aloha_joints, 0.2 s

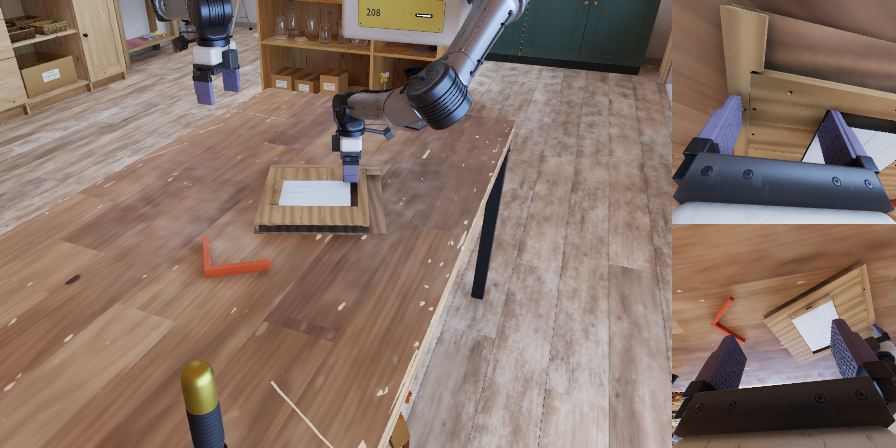R joints 59 69 -64 128 -100 94 -34, 393 -320 289, 1 0 -100, -100 0 -1, 94. L joints 62 -7 -125 109 53 -74 -118, 171 -89 43, -1 0 -100, 93 36 -1, 85. Torso joints 416. Base. Camera 1393 356 650, -80 -32 -51, -37 93 0
[1.077, -0.129, -2.175, 1.903, 0.922, -1.297, -2.067, 0.90, 1.032, 1.201, -1.111, 2.233, -1.754, 1.646, -0.587, 1.00, 0.416, 0.000, 0.000, 0.000]

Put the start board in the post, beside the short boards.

[1.078, -0.126, -2.175, 1.900, 0.925, -1.293, -2.072, 0.97, 1.033, 1.200, -1.110, 2.232, -1.753, 1.647, -0.587, 1.00, 0.415, 0.000, 0.000, 0.000]
